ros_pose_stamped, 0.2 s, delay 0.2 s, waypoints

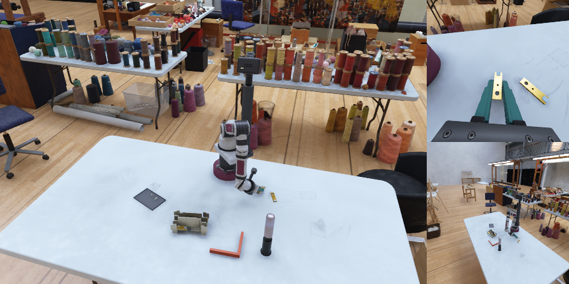R -68 226 17, -71 -28 -64, -36 93 0, 19. Camera 774 1251 1174, -40 -73 -55, -88 48 0
pose: {position: {x: -0.0678, y: 0.2264, z: 0.0166}, orientation: {x: 0.167, y: -0.890, z: 0.079, w: 0.416}}
gripper: {position: 0.0190}

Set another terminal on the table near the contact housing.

pose: {position: {x: -0.0679, y: 0.2263, z: 0.0169}, orientation: {x: 0.167, y: -0.891, z: 0.079, w: 0.416}}
gripper: {position: 0.0104}
